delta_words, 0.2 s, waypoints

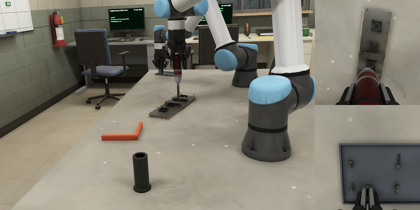R 2 435 2096, -1 100 -1, 84 0 -55, 2. L 77 258 1391, 0 100 0, -93 0 36, 36. Camera 463, -2 31 95, 100 5 0

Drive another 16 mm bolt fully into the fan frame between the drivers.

R down 1 tipaway 0 close 1 L down 3 near 1 tipaway 0 close 10
